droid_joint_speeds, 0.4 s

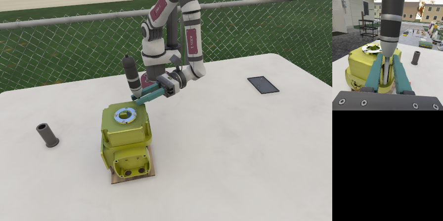R joints -19 42 125 -123 102 -44, 387 -122 207, 36 -93 -8, -93 -36 -3, 22. Camera 866 -125 561, -74 15 -65, 22 97 -4

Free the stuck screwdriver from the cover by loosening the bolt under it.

[0.04, 0.25, -0.70, 0.43, 0.40, -0.65, 0.72]
